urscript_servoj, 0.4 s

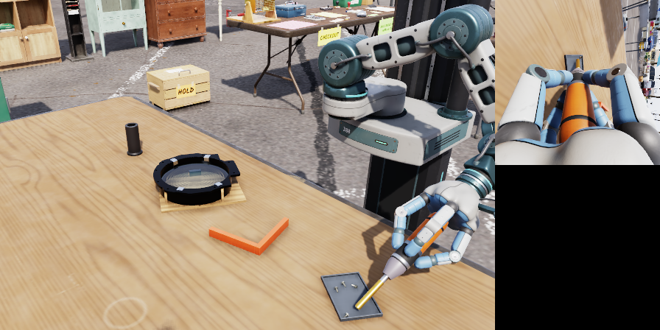R joints -2 -94 60 92 65 27 136, 471 358 849, 82 -16 -55, 9 -92 39, 28, tips 0 -23 157, 25 0 156, 0 23 157, -23 0 157. Torso joints 581. Base. Camera 1129 654 1354, -59 -67 -45, -75 66 0
servoj([-0.0281, -1.6386, 1.0512, 1.6137, 1.1330, 0.4726, 2.3716])
rq_move(211)
set_thumb([0.000, -0.023, 0.157])
set_index([0.025, 0.000, 0.156])
set_middle([0.000, 0.023, 0.157])
set_ring([-0.023, 0.000, 0.157])
set_torso([0.581])
set_base([0.000, 0.000, 0.0000])

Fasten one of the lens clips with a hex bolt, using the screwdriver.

servoj([0.0225, -1.6591, 1.0727, 1.5706, 1.1356, 0.4582, 2.5607])
rq_move(234)
set_thumb([-0.001, -0.002, 0.146])
set_index([-0.016, 0.006, 0.126])
set_middle([-0.005, -0.022, 0.123])
set_ring([0.021, 0.006, 0.124])
set_base([0.000, 0.000, -0.0003])
